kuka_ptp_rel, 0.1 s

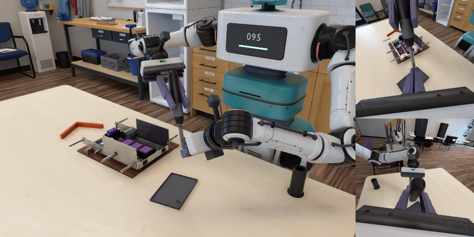R joints 54 65 -52 132 87 -42 -6, 428 -65 273, 36 79 -50, 91 -42 0, 30. L joints 45 19 -39 87 88 -88 117, 447 -22 139, -22 -73 -65, -95 32 -4, 2. Torso joints 349. Base. Camera 990 442 577, -67 -61 -42, -67 74 -1

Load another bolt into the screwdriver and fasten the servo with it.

R: GRIP(0.0)
L: GRIP(16.6)
